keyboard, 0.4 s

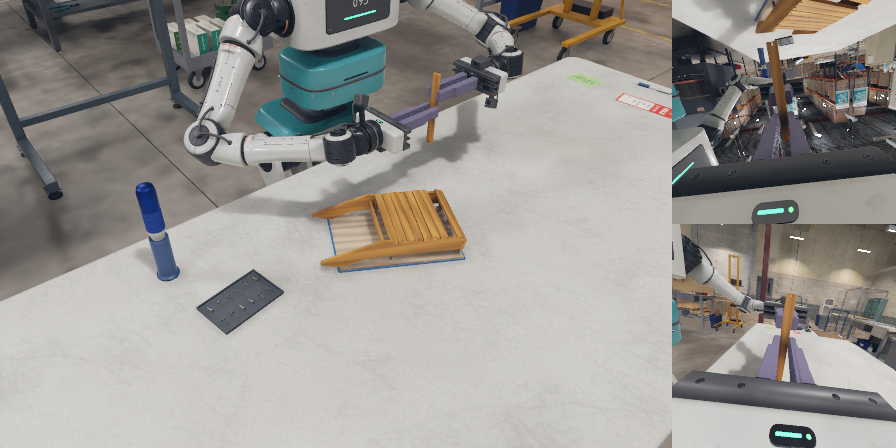R 210 584 1121, 79 0 61, 61 0 -79, 16. L 227 546 1135, -79 1 -62, 62 0 -79, 16. Base. Camera 809, 0 63 77, 100 0 0

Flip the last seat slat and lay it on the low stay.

R> x3 L> z13
